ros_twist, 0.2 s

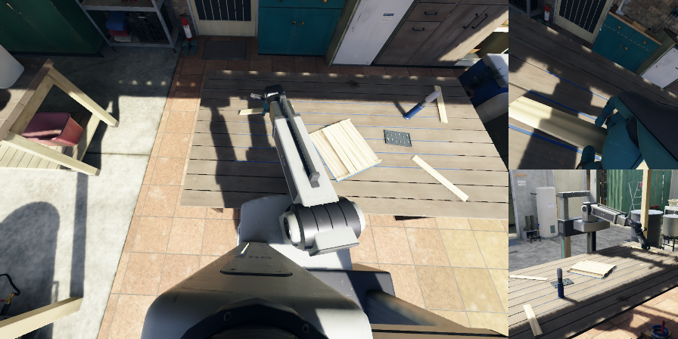R 668 136 111, -12 18 -98, 97 -20 -16, 13, tips 17 24 105, 18 72 104, 7 32 70, -8 29 64, -17 31 56. Base. Camera 10 173 884, 36 1 -93, 3 -100 0

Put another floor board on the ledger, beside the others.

twist: {linear: {x: -0.048, y: -0.141, z: 0.006}, angular: {x: -0.11, y: 0.06, z: 0.69}}
gripper: {position: 0.000}
thumb: {thumb_x: 0.000, thumb_y: 0.000, thumb_z: 0.000}
index: {index_x: 0.000, index_y: 0.000, index_z: 0.000}
middle: {middle_x: 0.000, middle_y: 0.000, middle_z: 0.000}
ring: {ring_x: 0.000, ring_y: 0.000, ring_z: 0.000}
little: {little_x: 0.000, little_y: 0.000, little_z: 0.000}
cmd_vel: {linear: {x: 0.000, y: 0.000}, angular: {z: 0.00}}
